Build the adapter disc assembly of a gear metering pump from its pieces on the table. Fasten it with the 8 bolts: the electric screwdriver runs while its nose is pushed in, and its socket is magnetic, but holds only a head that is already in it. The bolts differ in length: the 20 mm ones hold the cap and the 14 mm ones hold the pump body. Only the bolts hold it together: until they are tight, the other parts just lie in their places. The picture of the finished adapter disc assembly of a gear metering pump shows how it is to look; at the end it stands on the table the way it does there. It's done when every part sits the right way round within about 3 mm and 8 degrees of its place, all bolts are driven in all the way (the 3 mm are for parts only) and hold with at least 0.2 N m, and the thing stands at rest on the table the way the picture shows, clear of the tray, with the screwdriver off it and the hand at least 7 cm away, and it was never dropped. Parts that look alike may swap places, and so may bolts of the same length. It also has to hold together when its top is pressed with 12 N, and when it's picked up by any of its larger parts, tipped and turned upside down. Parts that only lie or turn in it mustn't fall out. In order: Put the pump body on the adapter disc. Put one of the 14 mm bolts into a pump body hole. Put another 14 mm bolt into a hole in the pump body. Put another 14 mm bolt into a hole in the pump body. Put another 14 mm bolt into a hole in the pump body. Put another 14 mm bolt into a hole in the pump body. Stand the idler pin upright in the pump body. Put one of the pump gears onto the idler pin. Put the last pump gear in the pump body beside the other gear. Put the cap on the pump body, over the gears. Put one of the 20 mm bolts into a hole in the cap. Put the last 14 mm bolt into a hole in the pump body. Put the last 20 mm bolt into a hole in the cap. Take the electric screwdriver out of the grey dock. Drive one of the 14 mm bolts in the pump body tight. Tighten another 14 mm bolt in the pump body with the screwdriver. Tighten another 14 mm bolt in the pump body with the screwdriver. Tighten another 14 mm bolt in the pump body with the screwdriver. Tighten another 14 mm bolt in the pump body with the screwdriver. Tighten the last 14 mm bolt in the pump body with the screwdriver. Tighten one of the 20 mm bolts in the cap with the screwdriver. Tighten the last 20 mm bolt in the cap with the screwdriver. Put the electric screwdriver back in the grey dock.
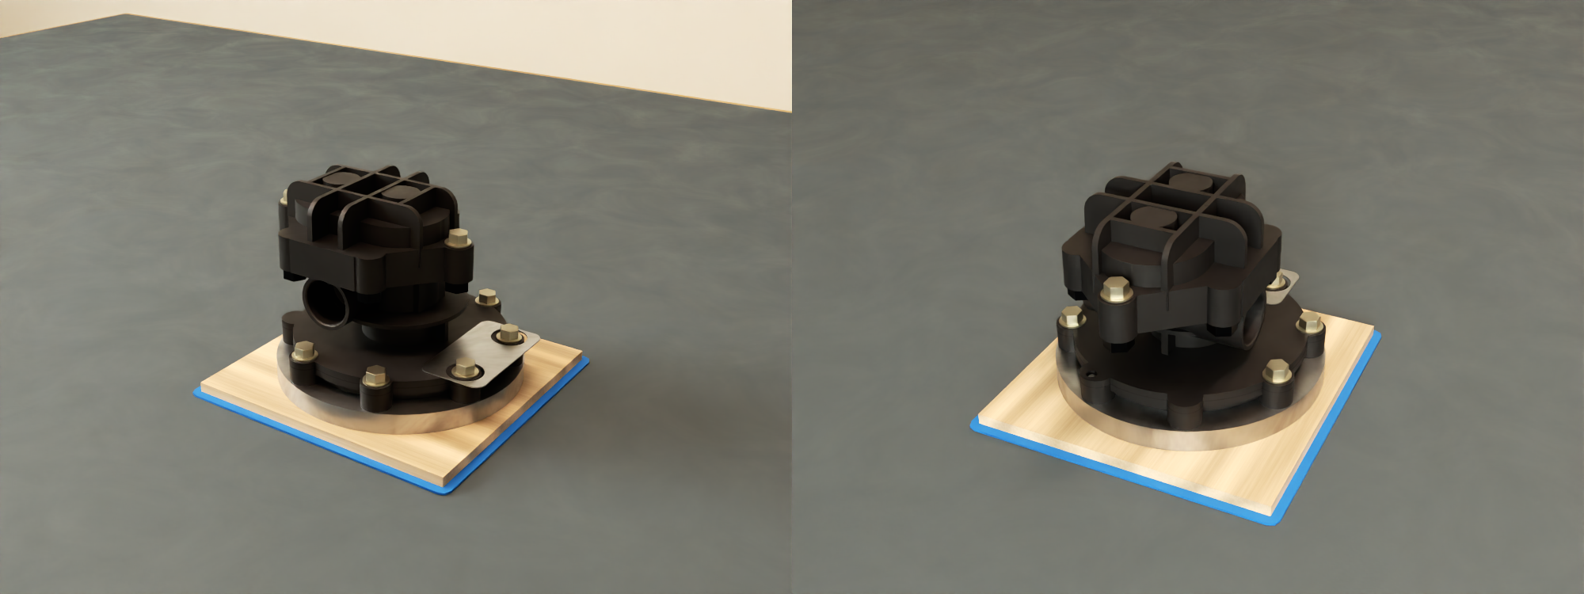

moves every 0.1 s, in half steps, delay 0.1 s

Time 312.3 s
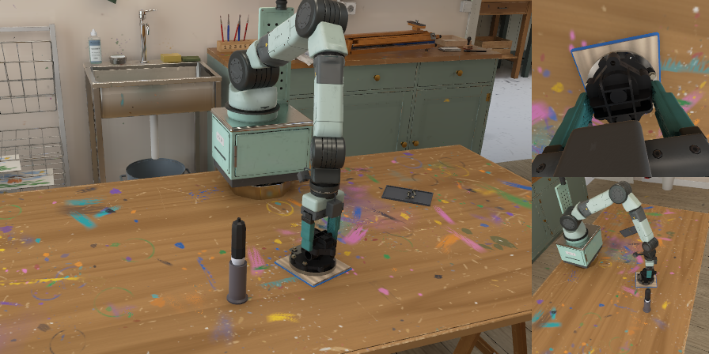C523 R535675567499600500424499435088e531551615

hold
R500498500
R500492500
R500484500
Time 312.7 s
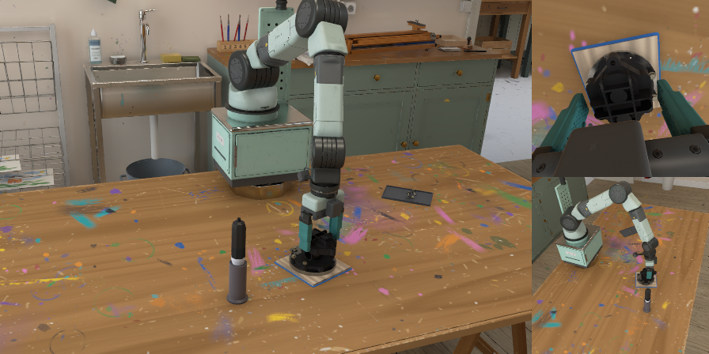C523 R535674567499600500424499435088e532550615

R500472502
R504464506504496502503
R514458512506490506500
R526462524510482510492
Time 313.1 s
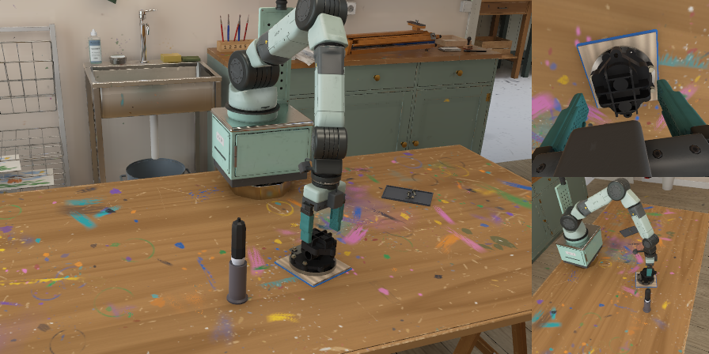C523 R537667568497600502426499432091e532546619

R540468540516472516500e546496536
R551474553518462522482
R561482561520456526500
R565488567520452528493
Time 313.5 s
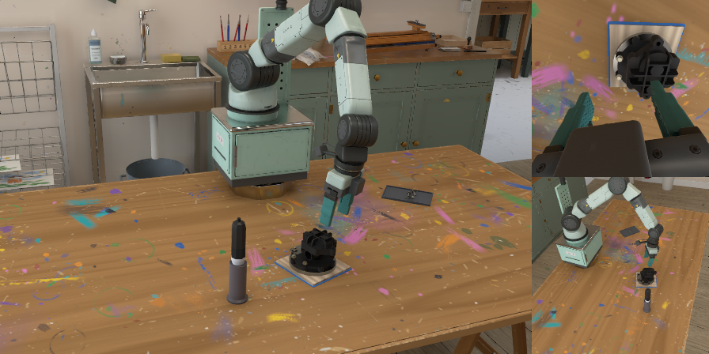C523 R547661579480597511447499415073e544546628

R567490571516450530500
R565492573512450532493
R565494573508450532500
R565498573506450530493e567530575
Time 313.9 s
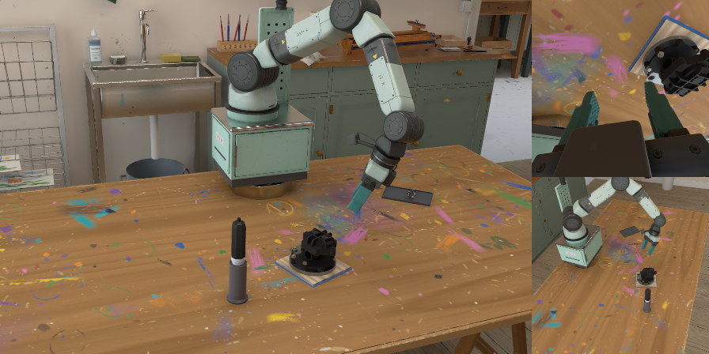C523 R562659595454589507483499401059e559551641

R561500571504452528500
R561504573500452526493
R563504575498450526500
R561504575496452524493
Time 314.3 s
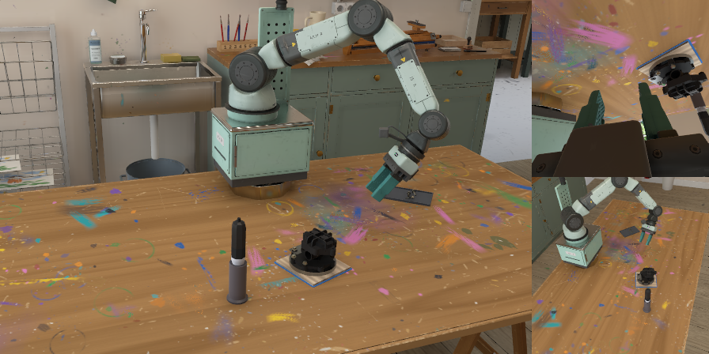C523 R575659610438577487520500402045e570557658

R559504575494452520500
R559506575492452518495
R557510573492452518500
R557514577490452516500e519532598
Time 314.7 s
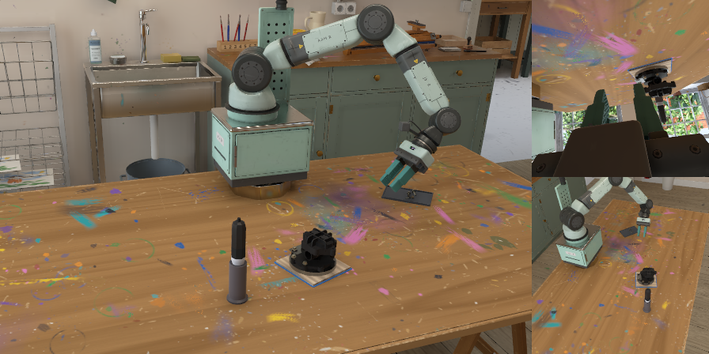C523 R588661626437567460554500416033e576563677

R555518579490450512500
R553518577490452510497
R553518583490452510507
R553520585490452508500
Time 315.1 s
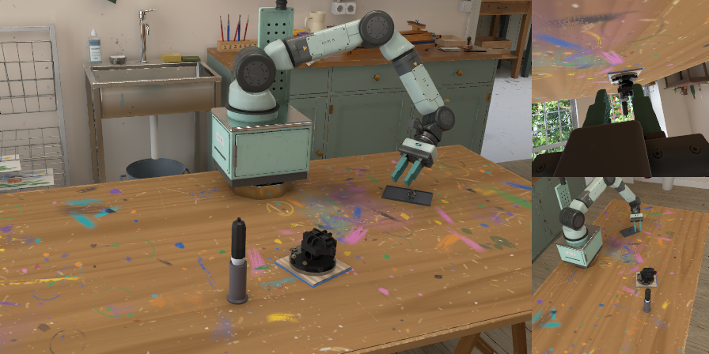C523 R602665646454556431583501445030e578569698

R551522587490452506500
R549524584492452504500
R549528586494452502500
R543532584494454500500
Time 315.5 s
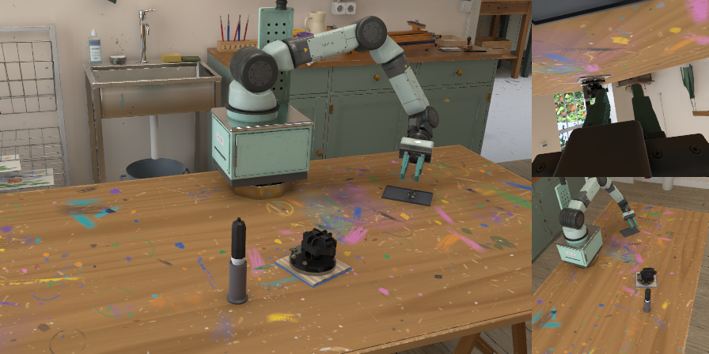C523 R612671665480551416597501477030e575576715

R539538582496456500500
R531538568496464500500e479538560
R524536550498474500500
R518530534500482500500
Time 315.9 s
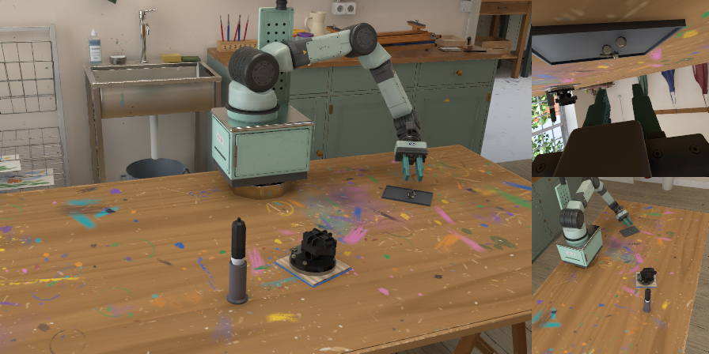C523 R618679679501549413600501501030e570583728

R508520516500490500500
R502510504
hold
hold
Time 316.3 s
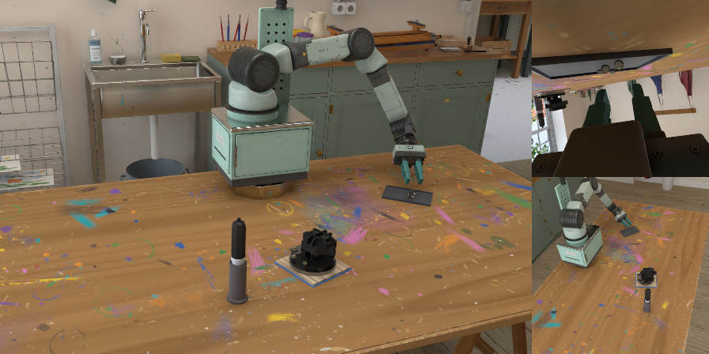C523 R619681680503549413600501504030e570586730

R500500500
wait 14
R500502500500500500497
R502504500
R502508500500498500489
R504514498500496500500
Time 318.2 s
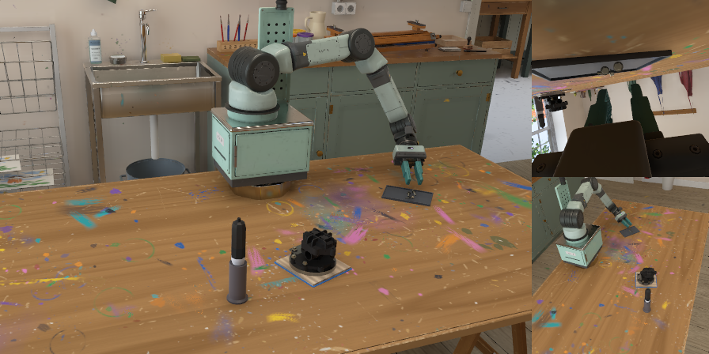C523 R619682680504549413600500505019e570587729

R504520498498496500500
R504522498
R502520498500498498500
R502518500
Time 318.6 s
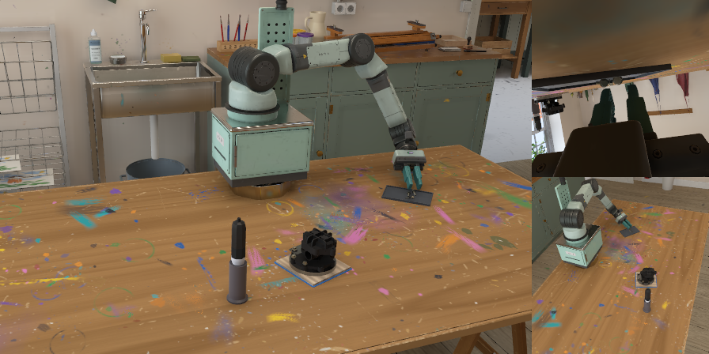C523 R620686680506548413600500507019e570591730

R500516500500498500503
R500512500
R500508500
R500506500500500500494
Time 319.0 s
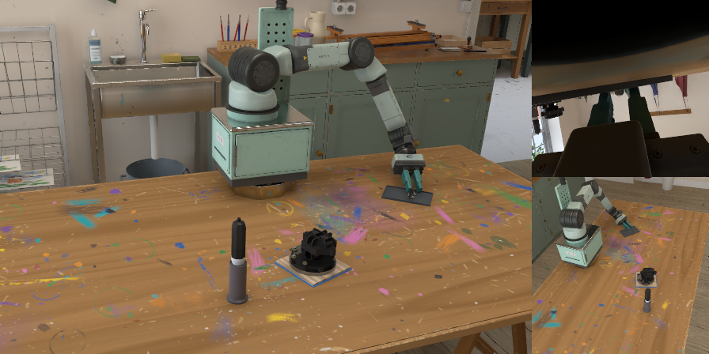C523 R620688680507548412600500507022e571593730

R500508500
hold
R498508500502500500484
hold
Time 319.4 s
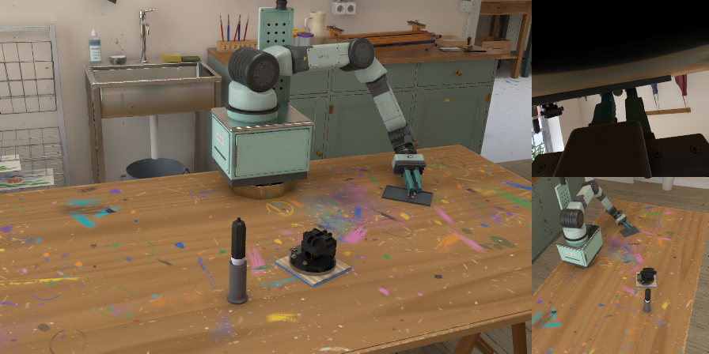C523 R620688679507547412600500507011e571593730

hold
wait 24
R498504500
R498498500
R498486496
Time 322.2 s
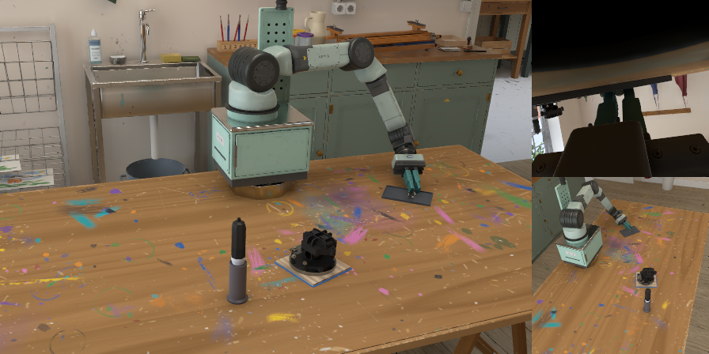C523 R620688680507548413600500508011e570593730

R498472490504498500500
R496462476508496502500
R494454458512494502500
R489454440518490502500
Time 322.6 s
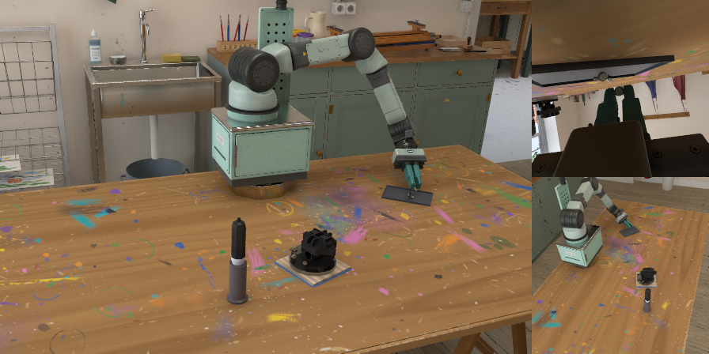C523 R620681674509553416599500511011e570581728

R481460428522486502500
R475466418524484504500
R473470412526484504500
R471472410528484506500e494436450
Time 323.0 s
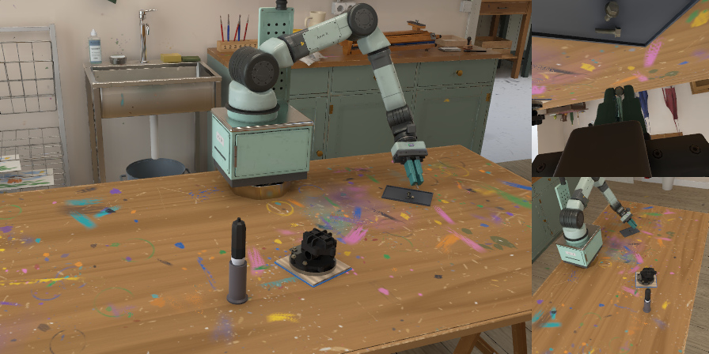C523 R615673656517567428598500522011e569563719

R471476410528484506500
R469476410526484506500
R463476408526484508500
R465478420524486508500
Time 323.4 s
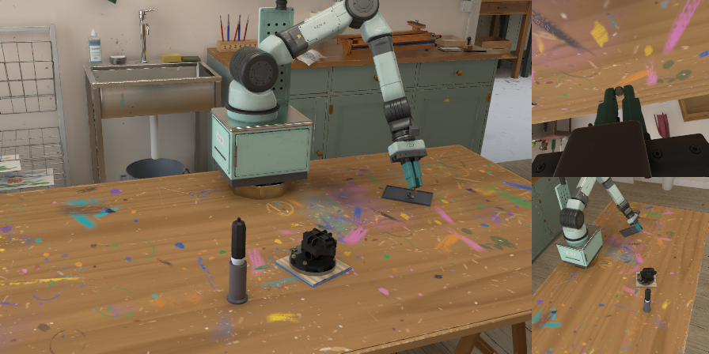C523 R608667637520581445594499534011e568553707

R469482428520488508500
R473484436518488506500e489456394
R467484428520486508500e487466402
R459484420524484510500
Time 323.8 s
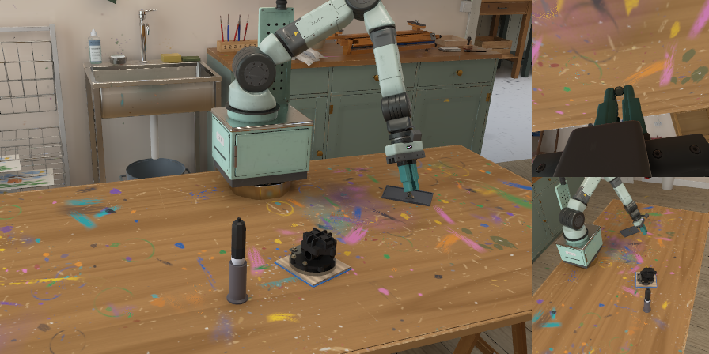C523 R600663619520591462590499544011e567544686

R451486412526484512500
R447490409526484514500
R445492413524484514500
R443490415522484514500
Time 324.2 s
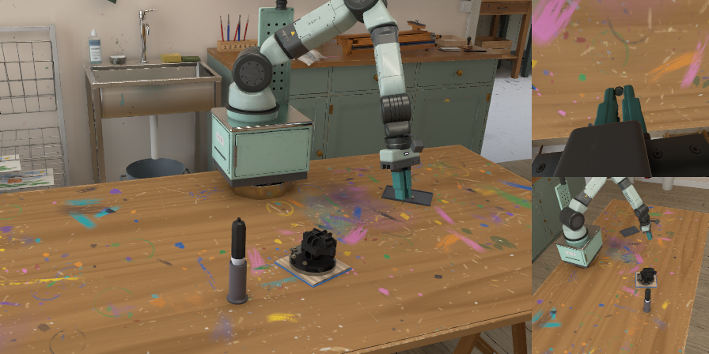C523 R588661600513597482584499554011e566546669

R437490415522484514500
R433488417524484514500
R435490419522484516500
R433496419522484518500
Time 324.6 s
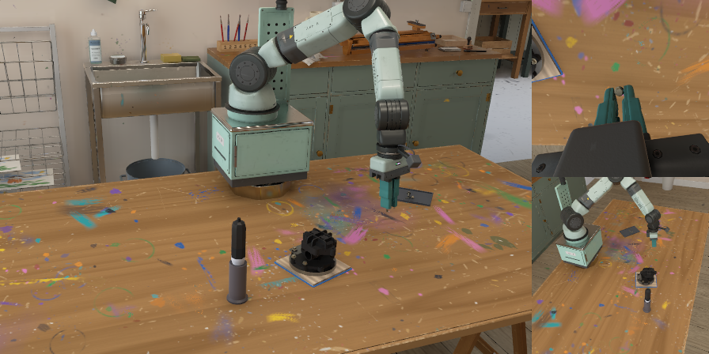C523 R576659584504600498578498563011e564552650

R431500421522484518500
R429500423520484516500
R427502425520484518500
R427508427518484518500
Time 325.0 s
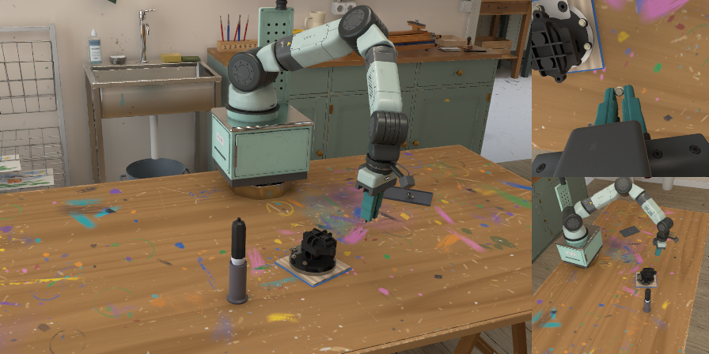C523 R560659567489598514570498572011e559563631

R433516439516486516500
R440524453512488514500
R452528472508492510500
R464528488504496506500
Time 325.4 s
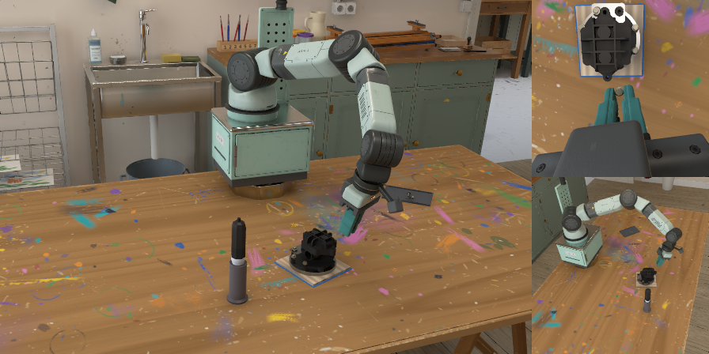C523 R546664556477595522563497577011e553575619

R480522498502498504500
R492516502
R496510502
R500504502
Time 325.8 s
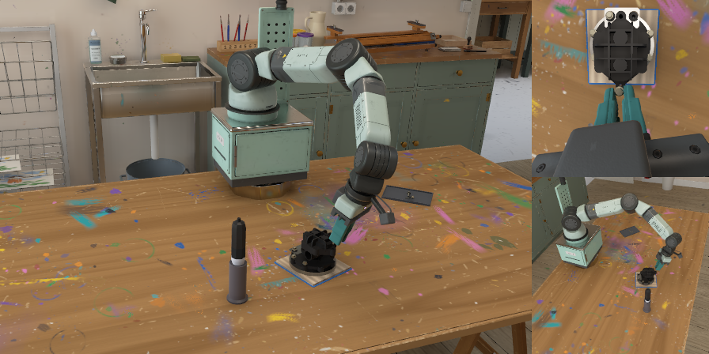C523 R544667556476594522563498578011e553578617

hold
hold
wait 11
R500502500
R500504500
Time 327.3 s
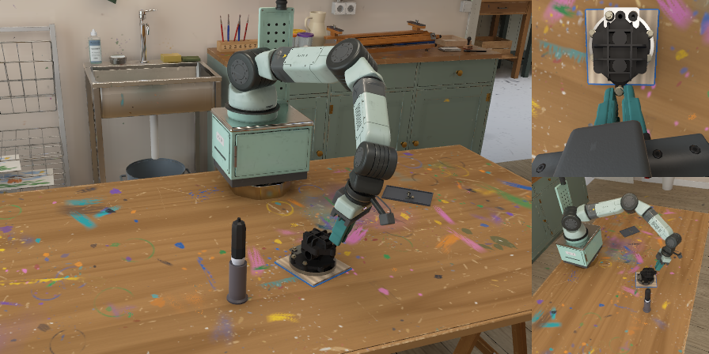C523 R544667557476594522563498578011e553578618

R500508500
R502508500
R502508500
R500508500
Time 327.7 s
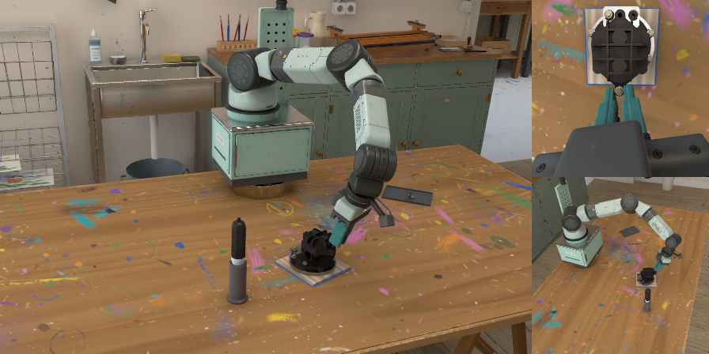C523 R544669557476594522563498578011e553579617

R500506500
R500504500
R500504498
hold
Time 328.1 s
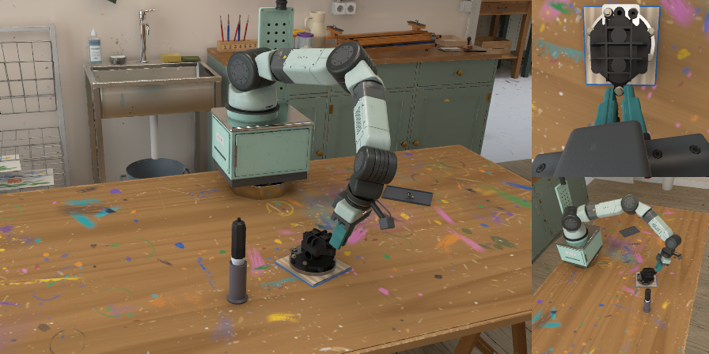C523 R544670556476594522563498578011e553579617

hold
R500502500
R500504500
R500506500
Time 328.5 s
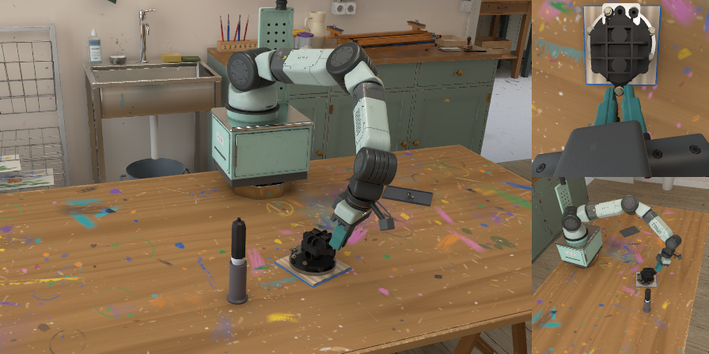C523 R544670556476594522563498578011e553580617

R500506498
R500506500
R500506500
R502506500
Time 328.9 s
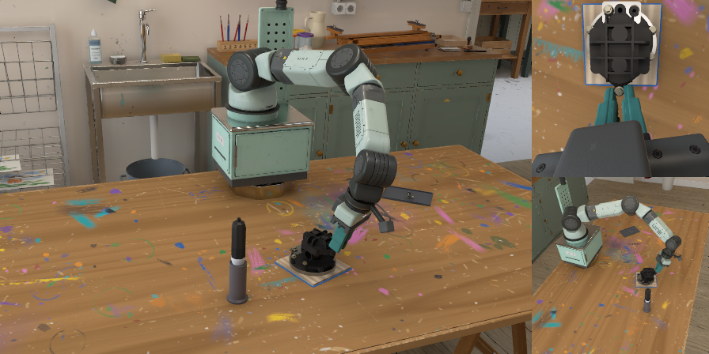C523 R544672556476594522563498578011e553581617

R500506500
R500504502
hold
hold
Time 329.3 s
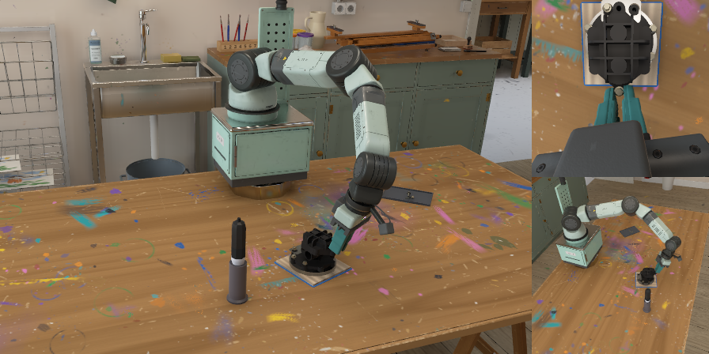C523 R544673557476594522563498578011e553581617

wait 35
R500500500500500500515
R500500500500500500506
hold
hold
hold
hold
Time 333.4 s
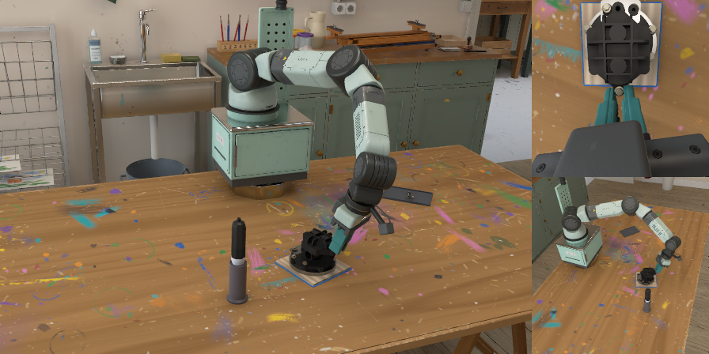C523 R544673557476594522563498578017e553581617

hold
hold
R502498498
R504492496
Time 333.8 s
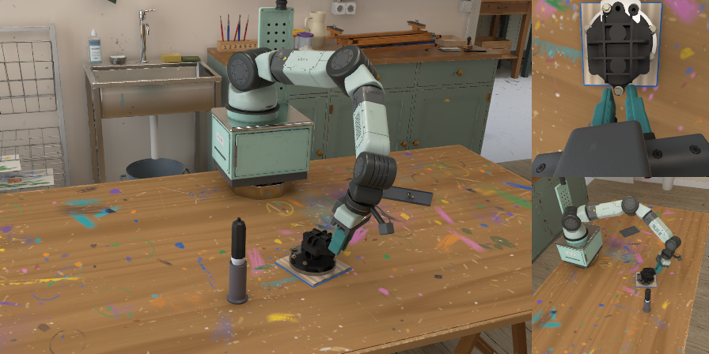C523 R545673556476594522563498578017e553581617

R508484494
R516476492498500498500
R528472500494504492504
R544470514488508486500
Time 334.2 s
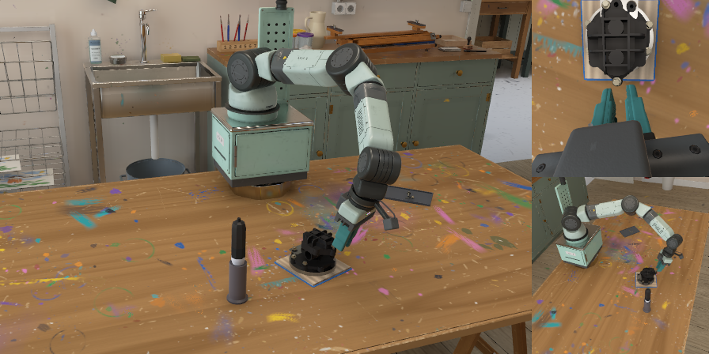C523 R548668556479595521563498577017e553578618

R558474531482512480500
R568478549474518474500
R573482563468522470500
R575486571466522470500
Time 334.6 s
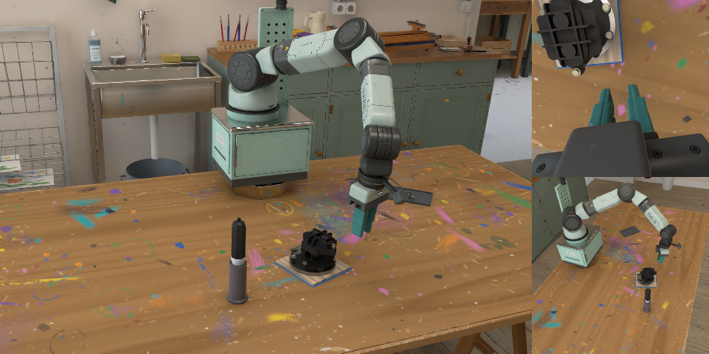C523 R564663567502600501574498568021e559561632

R573488577466522472500
R573490581464524472505
R559492571468522478503
R543496554476518486500e497464552
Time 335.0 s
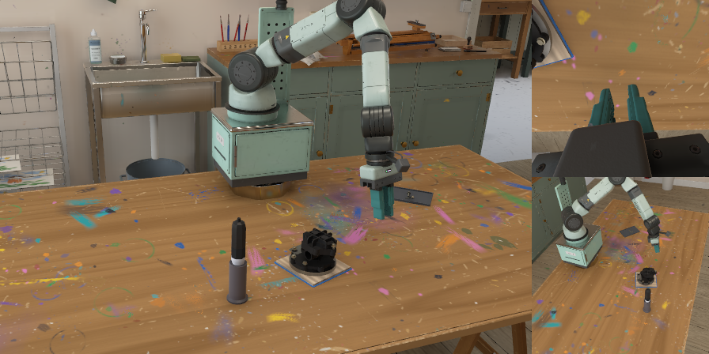C523 R577661582517596478583498556024e559545650

R534500542482514490500
R532500538484510492500e494482522
R530500540486512492500e510492540
R528504544486514492500
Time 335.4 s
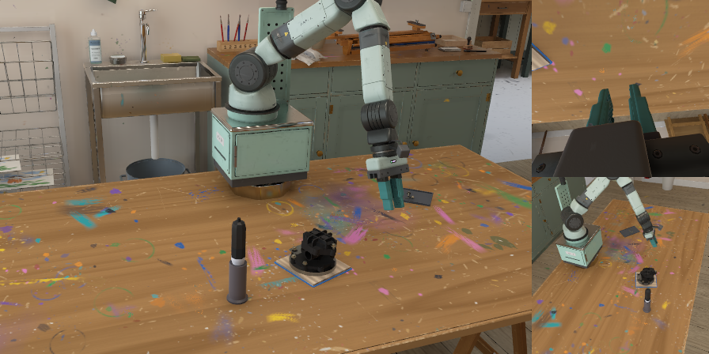C523 R585661591521591464588499548024e559541658

R526502544482514492505
R530500546480514492504e551542620
R537502558478516492500
R541506572474522490500
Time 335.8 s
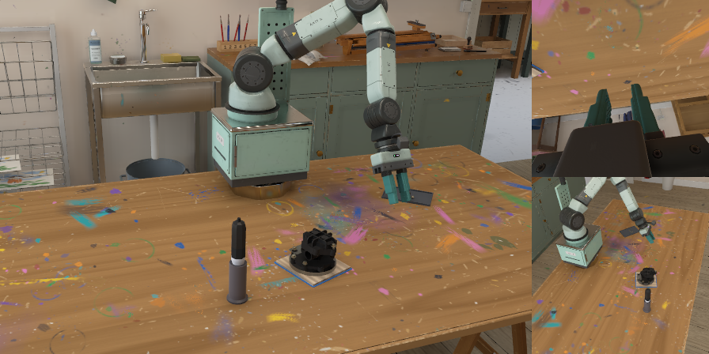C523 R591662602521584449592500538028e570549683

R545506584472524490500
R545506588472526492500
R543510590474526494505
R541514592476524496500
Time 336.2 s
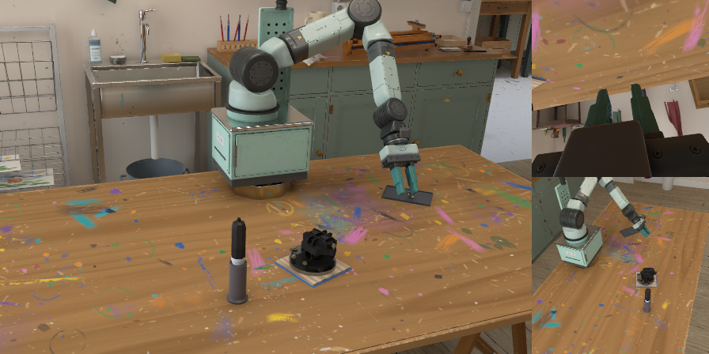C523 R601663624513569428598500518028e571566717

R535516594478524498500
R531518596480524500500
R529522598482524500497e486534540
R529524600484526500500e498526516
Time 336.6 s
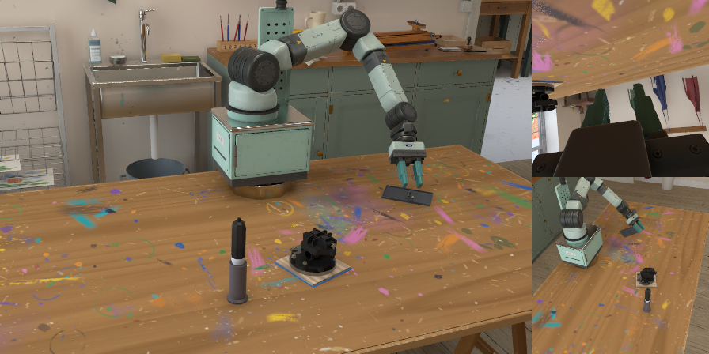C523 R608668645500557418600500500033e566576733

R527524600486526502500e508528500
R523528600488526502500
R519532592490524502500
R515538588494522502500
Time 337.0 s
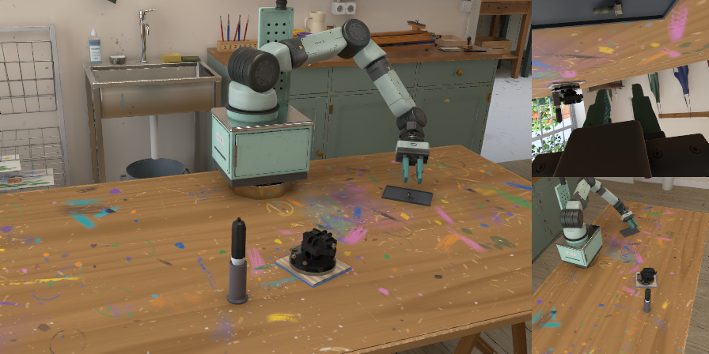C523 R613674667484550415598500482030e567585734

R509536570496518502500
R506534550498512500500
R504526528498508500500
R504518512
